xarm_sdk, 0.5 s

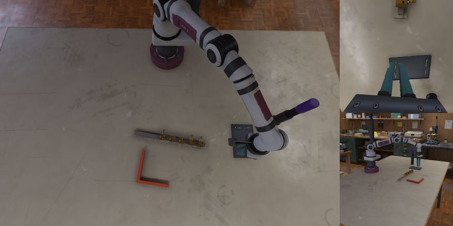R 484 301 55, 2 2 -100, -98 19 -1, 13. Camera 559 9 781, -30 1 -95, -1 100 1
arm.set_servo_cartesian([483.8, 301.4, 54.6, -179.2, 1.2, -100.9])
arm.set_gripper_position(138)

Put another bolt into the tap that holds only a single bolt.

arm.set_servo_cartesian([485.3, 308.4, 27.3, -179.9, 4.9, -102.2])
